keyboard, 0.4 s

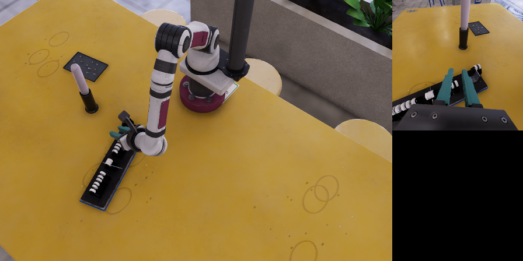R -249 1010 608, -57 62 54, 74 10 67, 21. Camera 1875, 0 85 52, 100 0 0

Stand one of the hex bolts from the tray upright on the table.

> a75 r12 w1 k14 e15 l7 x10
